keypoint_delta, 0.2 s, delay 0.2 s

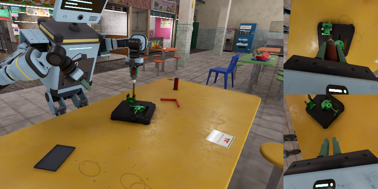R -258 277 824, 45 80 40, 66 0 -75, 14. L -44 295 1158, -1 100 0, 92 1 -40, 30. Base. Camera 529, 1 35 94, 100 -3 0

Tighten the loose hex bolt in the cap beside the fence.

R500501500500499500500499500 L499506501474500510528501487 B500500500
